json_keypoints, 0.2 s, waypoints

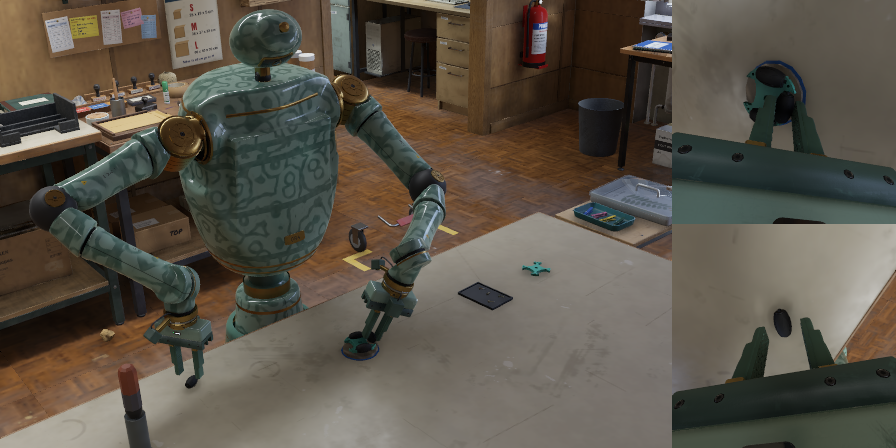R 297 -388 801, 0 0 -100, -85 -53 0, 38. L 441 1 797, -25 -34 -91, 32 85 -41, 20. Base. Camera 1682 -1003 1797, -73 54 -41, 61 79 -4
{"right": {"points": [296.7, -388.2, 920.5, 321.3, -372.9, 800.6, 272.2, -403.3, 800.5]}, "left": {"points": [470.6, 42.3, 906.1, 447.4, 18.2, 789.1, 434.5, -15.8, 805.5]}, "base": [0.0, 0.0, 0.000]}

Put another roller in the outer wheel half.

{"right": {"points": [296.7, -388.1, 920.6, 321.3, -372.8, 800.7, 272.2, -403.2, 800.6]}, "left": {"points": [471.9, 41.1, 902.8, 447.1, 16.3, 786.6, 435.7, -14.4, 801.1]}, "base": [-0.1, -0.1, 0.000]}
